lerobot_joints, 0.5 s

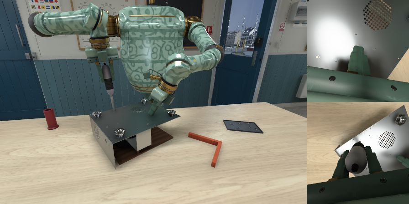R joints 89 55 -87 118 -121 112 16, 375 -225 253, -18 5 -98, -17 98 8, 31. L joints 66 6 -75 66 113 -93 134, 452 -55 121, -27 -39 -88, -81 59 -2, 0. Torso joints 362. Base. Camera 980 -120 364, -93 13 -35, 14 99 -1
{"right_j1.pos": 88.7, "right_j2.pos": 55.4, "right_j3.pos": -86.6, "right_j4.pos": 118.2, "right_j5.pos": -120.8, "right_j6.pos": 112.0, "right_j7.pos": 16.3, "right_grip.pos": 28, "left_j1.pos": 65.5, "left_j2.pos": 6.4, "left_j3.pos": -74.7, "left_j4.pos": 66.1, "left_j5.pos": 112.6, "left_j6.pos": -92.8, "left_j7.pos": 134.4, "left_grip.pos": 0, "t1.pos": 362.5, "forward.pos": 0.0, "left.pos": 0.0, "turn_left.pos": 0.0}

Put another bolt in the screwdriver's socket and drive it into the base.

{"right_j1.pos": 86.1, "right_j2.pos": 56.9, "right_j3.pos": -84.9, "right_j4.pos": 117.0, "right_j5.pos": -120.9, "right_j6.pos": 111.8, "right_j7.pos": 13.4, "right_grip.pos": 19, "left_j1.pos": 65.2, "left_j2.pos": 5.3, "left_j3.pos": -75.3, "left_j4.pos": 63.9, "left_j5.pos": 111.7, "left_j6.pos": -92.8, "left_j7.pos": 133.7, "left_grip.pos": 0, "t1.pos": 360.6, "forward.pos": 0.0, "left.pos": 0.0, "turn_left.pos": 0.0}
